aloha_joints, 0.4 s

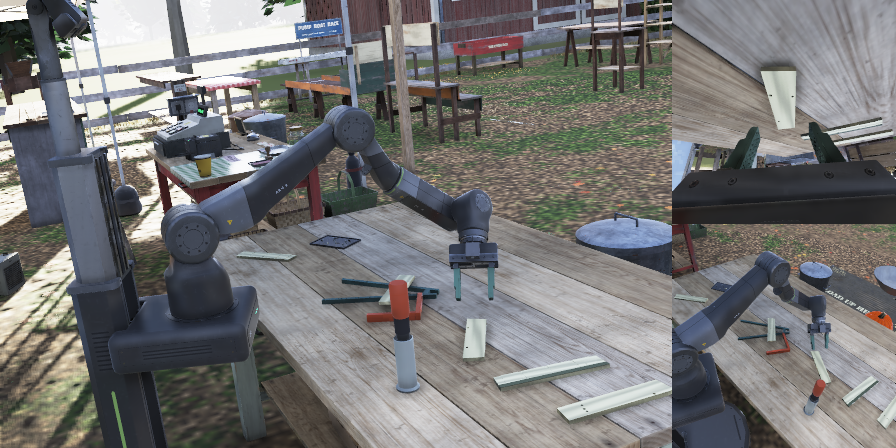R joints -18 73 55 -36 79 -44, 684 17 84, -15 -65 -75, 98 -22 0, 62. Torso joints 491. Base. Camera 437 -1585 740, -3 96 -27, 99 0 -11
[-0.321, 1.279, 0.959, -0.625, 1.381, -0.762, 0.57, 0.491, 0.000, 0.000, 0.000]

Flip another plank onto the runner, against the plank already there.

[-0.296, 1.354, 0.965, -0.648, 1.305, -0.728, 0.57, 0.491, 0.000, 0.000, 0.000]
